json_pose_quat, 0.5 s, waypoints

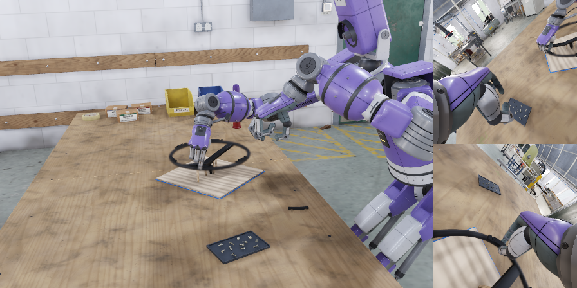R 651 -102 102, 14 -4 -99, 30 95 0, 0, tips 15 34 124, 17 55 126, 6 44 67, -10 41 60. L 493 231 284, 0 0 -100, -96 28 0, 13, tips 18 -27 106, 17 -67 108, 7 -44 74, -10 -40 65. Base. Camera 774 1269 646, -13 -94 -32, -99 14 -4
{"right": {"position": [0.651, -0.102, 0.102], "rotation": [0.074, 0.150, 0.986, -0.010], "gripper": 0.000, "thumb": [0.015, 0.034, 0.124], "index": [0.017, 0.055, 0.126], "middle": [0.006, 0.044, 0.067], "ring": [-0.010, 0.041, 0.060]}, "left": {"position": [0.493, 0.231, 0.284], "rotation": [0.002, -0.600, 0.800, -0.001], "gripper": 0.013, "thumb": [0.018, -0.027, 0.106], "index": [0.017, -0.067, 0.108], "middle": [0.007, -0.044, 0.074], "ring": [-0.010, -0.040, 0.065]}, "base": [0.000, 0.000, 0.000]}

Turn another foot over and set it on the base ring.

{"right": {"position": [0.651, -0.103, 0.102], "gripper": 0.004, "thumb": [0.015, 0.031, 0.125], "index": [0.016, 0.058, 0.126]}, "left": {"gripper": 0.014, "thumb": [0.018, -0.026, 0.107]}}
